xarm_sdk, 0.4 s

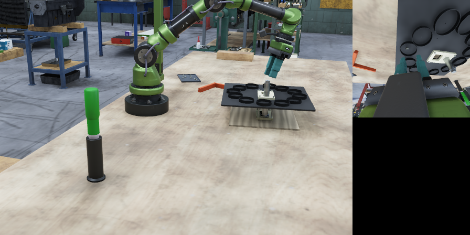R 444 176 142, -26 -17 -95, 52 -85 1, 29. Camera 563 -1418 504, -28 90 -33, 95 30 1
arm.set_servo_cartesian([444.3, 176.1, 142.4, 179.7, 18.0, 31.4])
arm.set_gripper_position(265)

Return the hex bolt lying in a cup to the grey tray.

arm.set_servo_cartesian([439.8, 181.4, 120.8, 179.5, 21.9, 47.8])
arm.set_gripper_position(215)
